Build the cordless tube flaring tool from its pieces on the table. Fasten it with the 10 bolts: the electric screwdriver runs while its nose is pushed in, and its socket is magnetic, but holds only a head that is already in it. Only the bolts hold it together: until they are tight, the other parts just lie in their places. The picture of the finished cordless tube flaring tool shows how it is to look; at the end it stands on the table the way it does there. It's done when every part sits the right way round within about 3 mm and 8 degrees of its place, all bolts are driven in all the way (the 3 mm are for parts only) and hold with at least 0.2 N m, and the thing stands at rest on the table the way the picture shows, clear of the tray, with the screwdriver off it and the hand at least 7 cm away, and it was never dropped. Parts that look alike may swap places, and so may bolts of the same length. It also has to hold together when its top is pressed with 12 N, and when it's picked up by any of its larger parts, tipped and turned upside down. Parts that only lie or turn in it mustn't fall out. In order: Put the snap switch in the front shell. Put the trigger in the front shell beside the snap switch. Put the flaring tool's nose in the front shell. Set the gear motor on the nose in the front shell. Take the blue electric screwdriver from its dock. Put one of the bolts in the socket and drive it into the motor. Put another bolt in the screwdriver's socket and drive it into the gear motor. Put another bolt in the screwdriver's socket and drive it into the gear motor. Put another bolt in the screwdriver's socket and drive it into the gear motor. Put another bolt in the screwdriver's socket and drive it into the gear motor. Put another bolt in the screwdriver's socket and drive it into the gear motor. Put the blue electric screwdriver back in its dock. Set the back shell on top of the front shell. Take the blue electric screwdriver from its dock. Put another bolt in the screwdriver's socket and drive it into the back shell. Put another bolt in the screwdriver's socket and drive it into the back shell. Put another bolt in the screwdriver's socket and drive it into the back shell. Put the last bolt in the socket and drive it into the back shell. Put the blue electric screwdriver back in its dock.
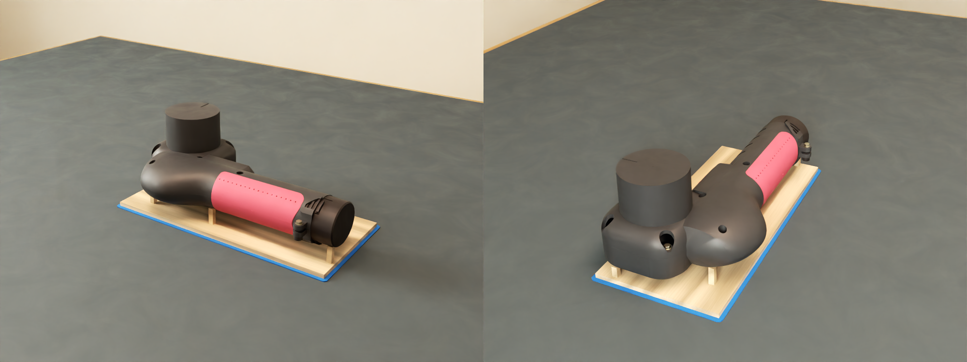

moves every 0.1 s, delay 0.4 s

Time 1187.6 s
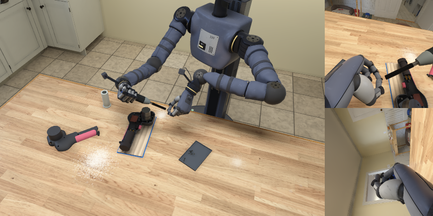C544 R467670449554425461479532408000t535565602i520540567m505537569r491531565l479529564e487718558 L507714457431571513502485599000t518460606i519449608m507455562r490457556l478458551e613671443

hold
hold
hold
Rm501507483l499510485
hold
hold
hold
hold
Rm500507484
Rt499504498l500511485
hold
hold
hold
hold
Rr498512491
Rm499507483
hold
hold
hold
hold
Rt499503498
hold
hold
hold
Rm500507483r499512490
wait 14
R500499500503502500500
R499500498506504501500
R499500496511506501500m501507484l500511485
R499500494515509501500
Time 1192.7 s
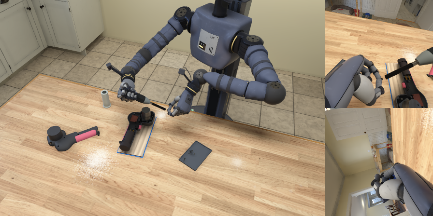C544 R466672443545447428458559431000t535565602i520540567m506537569r491531565l479529564e467706570 L507714457431571513502485599000t518460606i519449608m507455562r490457556l478458551e613671443

hold
L500501501
R501499500
Ri499506487
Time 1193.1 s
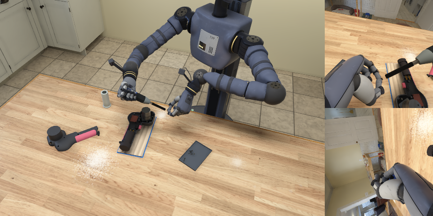C544 R465673442539456419453566441000t535565602i520540567m506537569r491531565l479529564e467705569 L507714457431571513502485599000t518460606i519449608m507455562r490457556l478458551e613671443

hold
hold
hold
hold
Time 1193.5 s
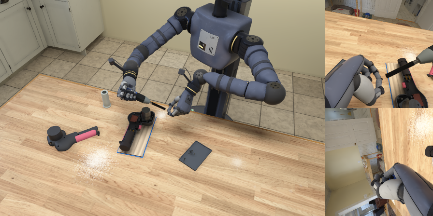C544 R465673441538457418453567443000t535565602i520540567m505537569r491530565l478529564e467705569 L507714457431571513502485599000t518460606i519449608m507455562r490457556l478458551e613671443

hold
hold
Rt498503498
hold
Rm500507483
Ri500506486
hold
Rl499510485
hold
hold
Rr499512490
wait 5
Rt499503498
hold
hold
hold
Rl500511486
hold
hold
hold
hold
L500499500
Rt499502499 L499498499
Ri501506487 L497497499
L497496500
Rr499512491l500510485 L498496500
L498497500
Ri500506487 L497498501
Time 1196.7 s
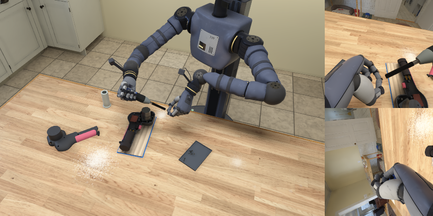C544 R465673441538457418453567443000t535565602i520540567m505537569r491531565l479529564e467705569 L506714457431571513502485599000t518460606i519449608m507455562r490457556l478458551e612671443

L498499500
L499499499
Rt499503498 L500499500497498500500
L501498501496497500500
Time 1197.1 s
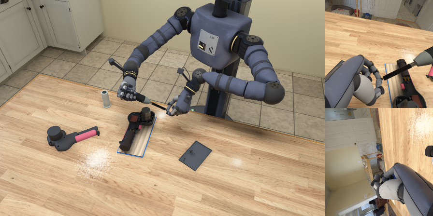C544 R465673441538457418453567443000t535565602i521540567m505537569r491531565l479529564e467705569 L505712457431571513502485599000t518460606i519449608m507455562r490457556l478458551e611671443

Rr498511490 L501499501502501500500
Ri499506487 L500499501508506500500
L500499501503502500500
L500499501496497500500
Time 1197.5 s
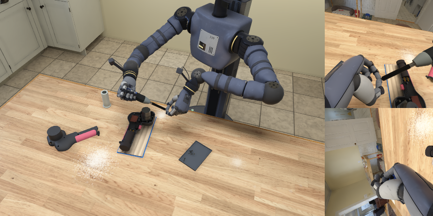C544 R465673441538457418453567443000t535565602i521540567m505537569r491531565l479529564e467705569 L504712456431572510501487599000t518460606i519449608m507455562r490457556l478458551e610671443

L499500501494497500500
L498499500
L500499499504502500500
L500499498508505501500
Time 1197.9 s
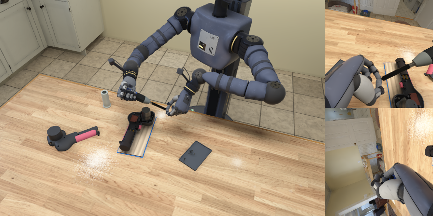C544 R465673441538457418453567443000t535565602i520540567m505537569r491531565l479529564e467705569 L505712457432571515504482598000t518460607i519449608m507455562r490457556l478458551e612671443

L500499500503502500500
Rr499512490 L500498502497498500500
L499498502496498500500
hold
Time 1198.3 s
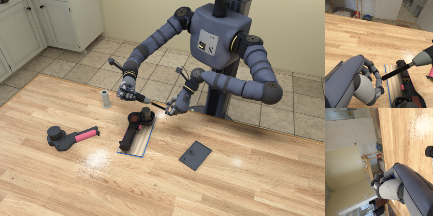C544 R465673441538457418453567443000t535565602i520540567m505537569r491531565l479529564e467705569 L504712457432571515504483598000t518460607i519449608m507455562r490457556l478458551e612671443

hold
Rt499504498
hold
hold
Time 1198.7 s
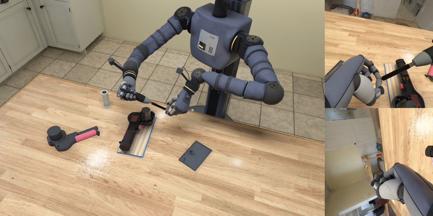C544 R465673441538457418453567443000t535565602i520540567m505537569r491531565l479529564e467705569 L504712457431571513503484599000t518460607i519449608m507455562r490457556l478458551e611671443

hold
Rm500507484
hold
hold
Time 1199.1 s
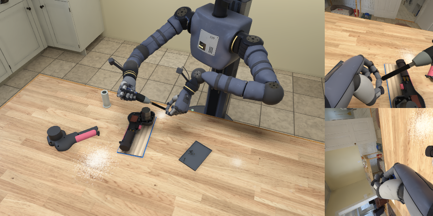C544 R465673441539457418453567443000t535565602i520540567m505537569r491531565l479529564e467705569 L504712457431572513503485599000t518460607i519449608m507455562r490457556l478458551e611671443

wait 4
L501499501
L503501501
Rt499503498 L505503501
L506503500
L505502500
hold
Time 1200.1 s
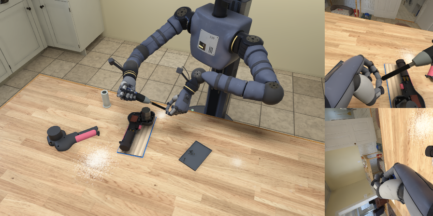C544 R465673441538457418453567443000t535565602i520540567m506537569r491531565l479529564e467705569 L504712457431571513503485599000t518460607i519449608m507455562r490457556l478458551e611671443

L501501501
Rr499512490
hold
hold
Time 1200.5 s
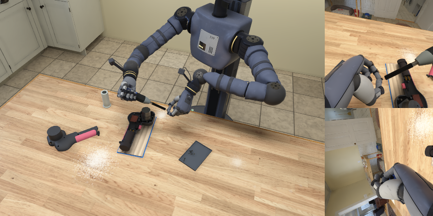C544 R465673441538457418453567443000t535565602i520540567m506537569r491531565l479529564e467705569 L506713456431571513503485599000t518460607i519449608m507455562r490457556l478458551e613672443

hold
hold
hold
hold
hold
hold
hold
Rm499507483
Rl499510486
hold
Ri500506487
hold
hold
hold
hold
hold
Rl500511485
Rm500507483
hold
Rt498503499
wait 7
Rt499504497
hold
hold
hold
hold
hold
Rt499503498
hold
hold
hold
hold
Rm500507484
R500500499504502500500
R499501497507503500500
R498502497509505499500i500506486
R496504497511506499500
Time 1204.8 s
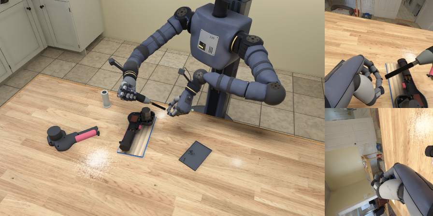C544 R465673441538457418453567443000t535565602i520540567m505537569r491531565l478529564e467705569 L506713457431572513503485599000t518460607i519449608m507455562r490457556l478458551e613672443

R497504496512506499500
R497503496511506499500
R497503496509505500500
R498503497507504500500
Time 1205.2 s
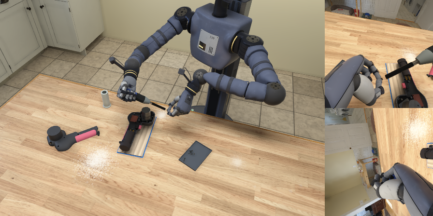C544 R464675440533468411450574455000t535565602i520540567m505537569r491531565l478529564e468704566 L506713457431572513503485599000t518460607i519449608m507455562r490457556l478458551e613672443

R500500499504502499500 L500500501
R500499500
Rl500510485 L500499501
R500499501 L500500500
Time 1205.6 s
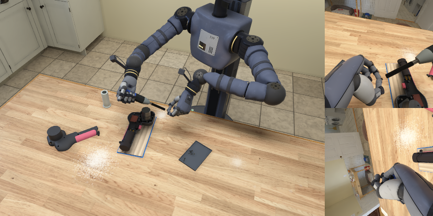C544 R462677438526479406446578468000t535565602i520540567m505537569r491531565l478529564e469701563 L506713457431572513503485599000t518460607i519449608m507455562r490457556l478458551e613672443

L500500500
L501499500
L500499501
L500500501
L500499501
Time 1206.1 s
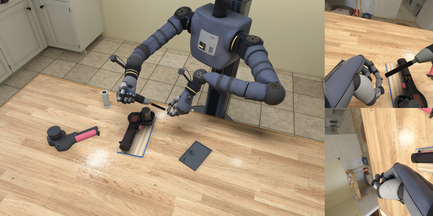C544 R462677438525480405447579469000t535565602i520540567m505537569r491531565l479529564e469701563 L506713457431572513503485599000t518460607i519449608m507455562r490457556l478458551e613672443

L501499500
hold
hold
hold
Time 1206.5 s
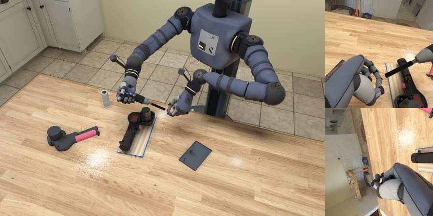C544 R462677438525480405447579469000t535565602i520540567m505537569r491531565l479529564e469701563 L506714457431572513503485599000t518460607i519449608m507455562r490457556l478458551e613672443

hold
L500500501
hold
hold
Ri500506487
hold
Rm500507483
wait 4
